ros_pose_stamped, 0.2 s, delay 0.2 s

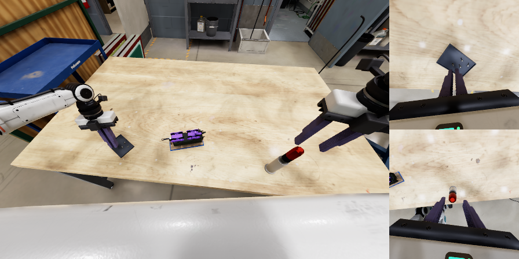R 309 -356 244, 0 0 -100, -38 -92 0, 56. L 435 366 43, -27 -3 -96, 10 -100 0, 8. Base. Head -2 56. Camera 141 -3 586, 56 -2 -83, -4 -100 0
right_pose: {position: {x: 0.3095, y: -0.3558, z: 0.2435}, orientation: {x: 0.981, y: -0.194, z: 0.000, w: 0.002}}
right_gripper: {position: 0.0562}
left_pose: {position: {x: 0.4352, y: 0.3658, z: 0.0429}, orientation: {x: 0.989, y: 0.048, z: -0.138, w: 0.009}}
left_gripper: {position: 0.0080}
base: {forward: 0.0000, left: 0.0000, turn_left: 0.000}
head: {pan: -0.037, tilt: 0.978}

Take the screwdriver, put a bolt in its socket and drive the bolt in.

right_pose: {position: {x: 0.3083, y: -0.3513, z: 0.2159}, orientation: {x: 0.984, y: -0.177, z: 0.000, w: 0.002}}
left_pose: {position: {x: 0.4344, y: 0.3672, z: 0.0287}, orientation: {x: 0.990, y: 0.020, z: -0.139, w: 0.006}}
left_gripper: {position: 0.0090}
